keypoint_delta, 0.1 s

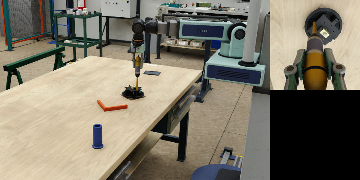R 28 526 1892, 2 99 14, -97 -2 25, 30. Base. Camera 1488, 1 34 94, 100 -2 0

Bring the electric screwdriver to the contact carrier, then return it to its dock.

R499504499473498512532500497
